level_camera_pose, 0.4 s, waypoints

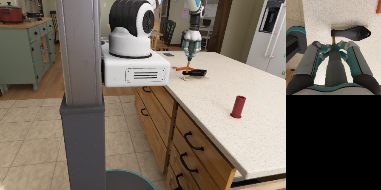R 318 250 1213, 0 100 -1, 88 -1 -48, 25, tips 0 -17 145, 19 -6 145, 13 19 146, -14 17 145, -16 -6 145. Base. Camera 1184, 3 41 91, 100 -6 0
R579562553500600499588499452025t500500500i500500500m500500500r500500500l500500500 B500500500

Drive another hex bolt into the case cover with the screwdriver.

R578562552506600502589496455010t500527480i461513467m476465466r525469469l536514467
